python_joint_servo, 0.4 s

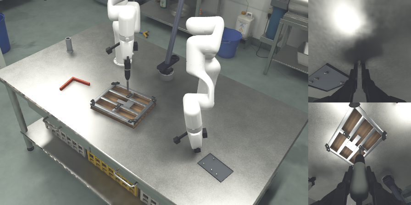R joints 41 -9 6 119 1 70 89, 351 -11 1038, 1 1 -100, -67 -74 -1, 31. L joints 33 17 -54 143 5 32 -71, 404 505 790, -14 15 -98, -73 -68 0, 9. Camera 1370 960 1989, -60 -46 -66, -63 78 3
right.servo_j([0.717, -0.161, 0.106, 2.072, 0.018, 1.219, 1.549])
right.gripper.move(0.031)
left.servo_j([0.579, 0.297, -0.937, 2.490, 0.087, 0.562, -1.241])
left.gripper.move(0.009)

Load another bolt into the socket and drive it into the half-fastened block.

right.servo_j([0.717, -0.161, 0.106, 2.069, 0.019, 1.222, 1.549])
right.gripper.move(0.000)
left.servo_j([0.563, 0.310, -0.919, 2.493, 0.104, 0.548, -1.251])
